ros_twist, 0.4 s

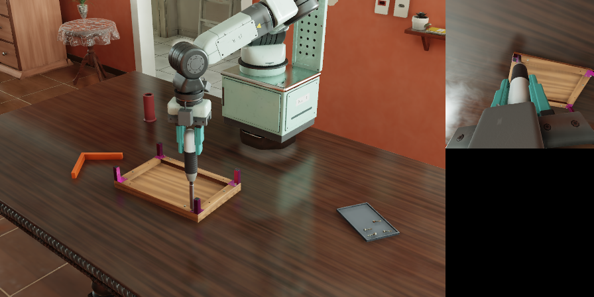R 526 147 214, 1 0 -100, 48 -88 1, 32. Camera 1365 983 815, -67 -58 -46, -65 76 0

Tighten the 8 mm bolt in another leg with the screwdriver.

twist: {linear: {x: 0.000, y: 0.004, z: -0.001}, angular: {x: 0.00, y: 0.00, z: 0.00}}
gripper: {position: 0.000}
